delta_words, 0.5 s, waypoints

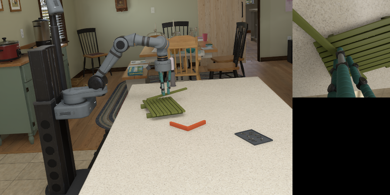R 68 544 2027, 0 100 0, 59 0 -81, 27. Base. Camera 631, -2 27 96, 100 8 0

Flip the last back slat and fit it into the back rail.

R left 53 near 63 ccw 31 close 27 B500501500
